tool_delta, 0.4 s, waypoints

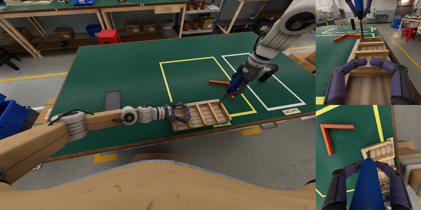R 351 382 334, -1 100 1, -18 1 -98, 24, tips 0 -19 146, 0 21 146. L 165 479 267, 96 22 18, 18 0 -98, 4, tips 0 10 130, 0 -10 131. Base. Head 0 57. Camera 532, 0 84 54, 100 0 0

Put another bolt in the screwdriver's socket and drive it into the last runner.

R501500504500500500485t500527487i500460477 L500500500500500500501t500500500i500500500
